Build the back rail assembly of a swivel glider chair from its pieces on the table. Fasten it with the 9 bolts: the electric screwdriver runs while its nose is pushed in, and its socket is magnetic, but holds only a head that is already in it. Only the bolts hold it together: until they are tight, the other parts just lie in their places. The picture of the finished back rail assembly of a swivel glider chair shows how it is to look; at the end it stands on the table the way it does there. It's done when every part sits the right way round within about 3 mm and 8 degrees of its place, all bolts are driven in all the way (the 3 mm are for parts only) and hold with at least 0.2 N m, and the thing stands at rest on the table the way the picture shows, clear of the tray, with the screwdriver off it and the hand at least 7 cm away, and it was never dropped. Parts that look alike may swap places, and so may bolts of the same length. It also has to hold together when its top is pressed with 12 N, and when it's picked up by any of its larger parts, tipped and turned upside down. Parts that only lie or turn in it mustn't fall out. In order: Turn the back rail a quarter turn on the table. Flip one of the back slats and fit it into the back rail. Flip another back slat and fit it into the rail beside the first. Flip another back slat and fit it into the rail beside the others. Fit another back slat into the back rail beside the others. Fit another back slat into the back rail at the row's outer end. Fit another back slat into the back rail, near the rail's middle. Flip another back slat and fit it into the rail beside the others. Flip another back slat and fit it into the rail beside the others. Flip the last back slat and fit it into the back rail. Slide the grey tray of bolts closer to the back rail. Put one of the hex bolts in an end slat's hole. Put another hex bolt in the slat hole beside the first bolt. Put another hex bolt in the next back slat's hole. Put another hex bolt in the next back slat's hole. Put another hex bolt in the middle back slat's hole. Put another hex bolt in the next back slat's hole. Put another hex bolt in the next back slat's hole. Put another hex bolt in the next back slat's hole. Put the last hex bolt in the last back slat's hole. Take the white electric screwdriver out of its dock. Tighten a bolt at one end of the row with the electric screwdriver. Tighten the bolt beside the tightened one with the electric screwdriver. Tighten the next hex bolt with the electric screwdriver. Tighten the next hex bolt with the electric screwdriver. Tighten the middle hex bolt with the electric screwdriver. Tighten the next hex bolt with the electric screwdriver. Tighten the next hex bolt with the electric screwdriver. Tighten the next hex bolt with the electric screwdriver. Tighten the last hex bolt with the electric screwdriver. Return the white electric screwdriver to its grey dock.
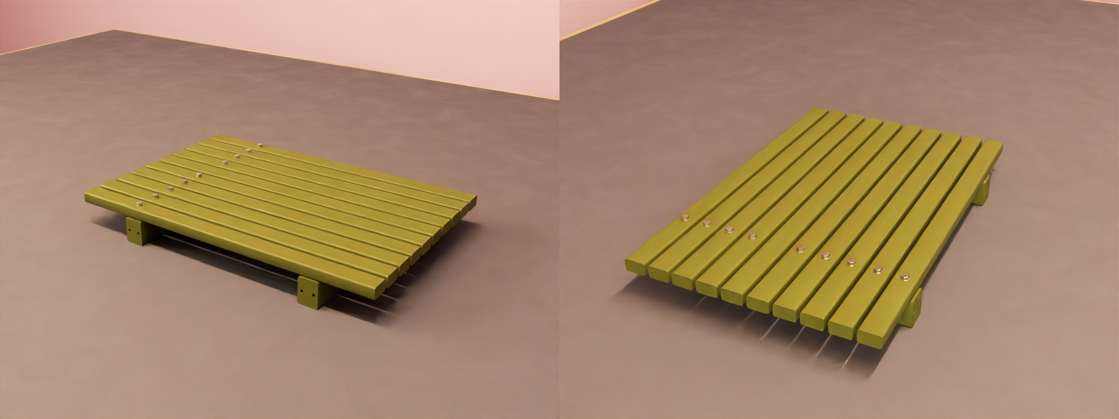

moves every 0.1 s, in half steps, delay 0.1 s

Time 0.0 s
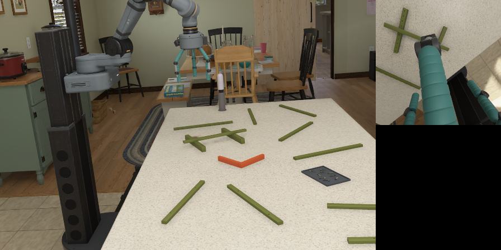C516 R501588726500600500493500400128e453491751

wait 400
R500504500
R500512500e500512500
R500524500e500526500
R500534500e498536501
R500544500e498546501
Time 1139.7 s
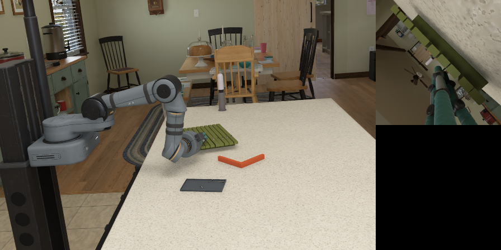C516 R506649708540514591494599488005e477580641

hold
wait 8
R500502500
R500504500
hold
R500502500
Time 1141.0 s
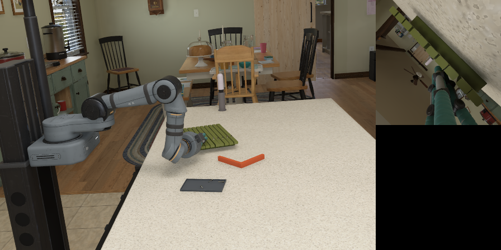C516 R506649708540514591494599488005e477580641

R498504501
hold
R500500500
hold
hold
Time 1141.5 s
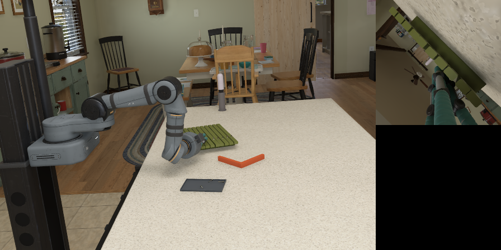C516 R506649708540514591494599488005e477580641

hold
hold
hold
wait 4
R500498500
R500496500
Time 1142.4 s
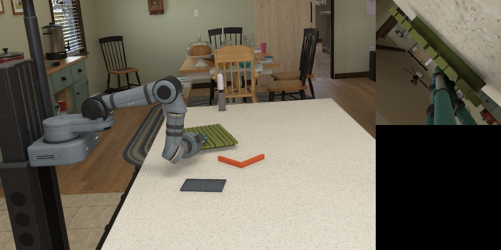C516 R506649708540514591494599488005e477580641

R500496500
hold
hold
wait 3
R501500502
R502500504
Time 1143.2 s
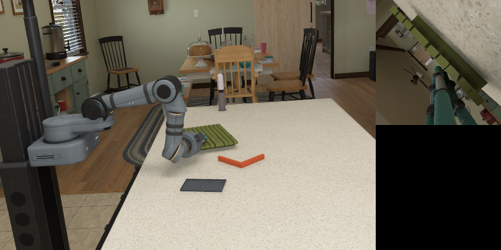C516 R506649708540514591494599487005e477580641

hold
R501502502
hold
R500504500
hold
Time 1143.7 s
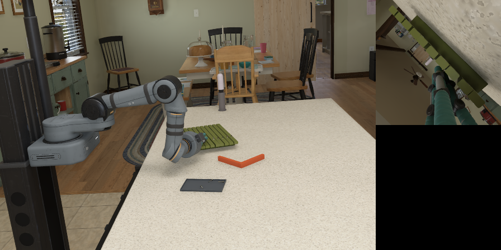C516 R506649709540514591494599488005e477580641

R499504498
hold
R500500500
hold
hold
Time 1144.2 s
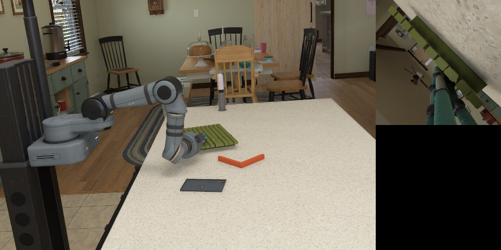C516 R506649709540514591494599488005e477580641

hold
hold
hold
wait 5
R500496500
hold
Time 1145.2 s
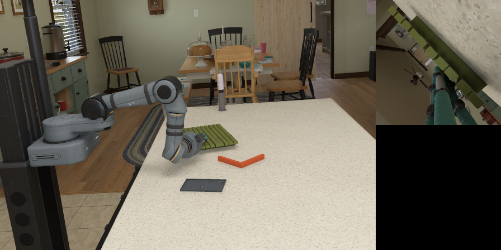C516 R506649709540514591494599488005e477580641

hold
hold
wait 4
R499498498
hold
R499502498
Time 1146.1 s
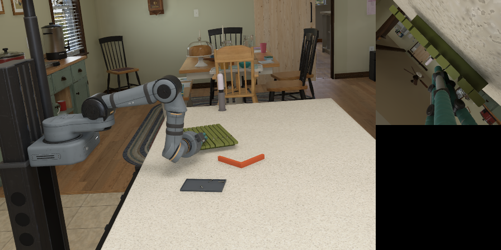C516 R506648708540514591494599487005e477579641

R500504500
R500504500
R501504502
hold
R500504500
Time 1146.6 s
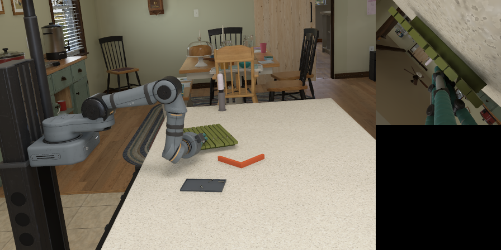C516 R506649709540514591494599488005e477581641

R500504500
R500504500
hold
R500502500
hold
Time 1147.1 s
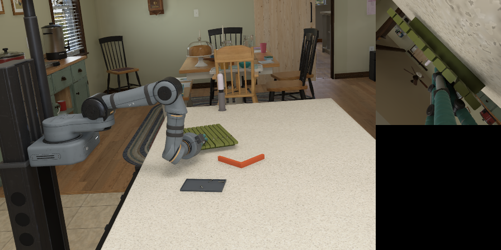C516 R506650709540514591494599488005e478581641

hold
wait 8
R500498500500500500514
R502498499500500500503
R500498500500500500506
R500498500
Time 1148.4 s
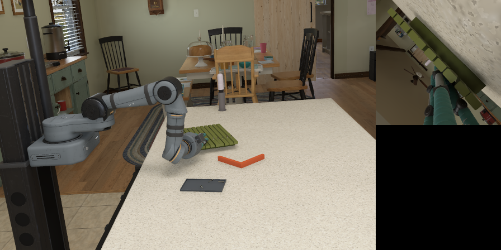C516 R506650708540514591494599487012e478581641

hold
R500498500
R500498500
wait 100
R500500500500500500504
R500492500
